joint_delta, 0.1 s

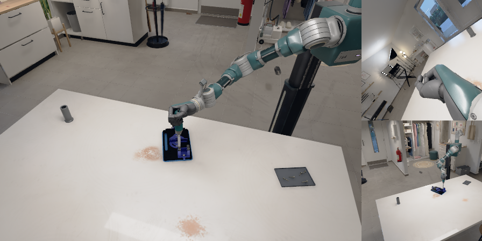R joints 139 147 -120 87 -23 -13 162, 219 -795 275, 91 -41 -9, -41 -91 -1, 0, tips 35 65 102, 20 40 65, 5 37 68, -9 30 66, -21 28 65. Torso joints 773. Base. Camera 874 -910 886, -73 16 -66, 21 98 0

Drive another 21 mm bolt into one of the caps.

R496499498501503497500500t500500500i500506492m500505487r499511486l499512482 B500500500
